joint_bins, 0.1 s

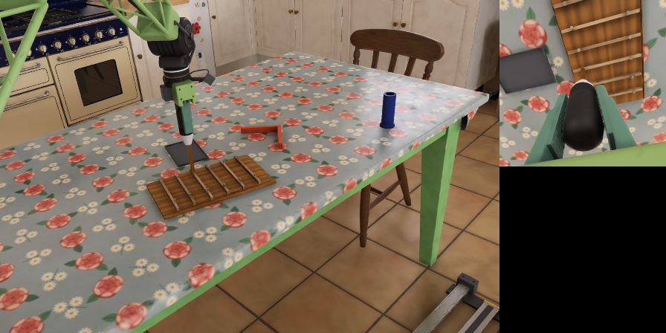R joints -1 49 80 -1 51 50, 998 9 149, 0 -1 -100, -75 -66 0, 36. Torso joints 609. Base. Camera 28 -458 633, 83 26 -50, 25 -96 -7

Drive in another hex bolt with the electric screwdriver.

128 128 128 128 128 128 0 128 128 128 128
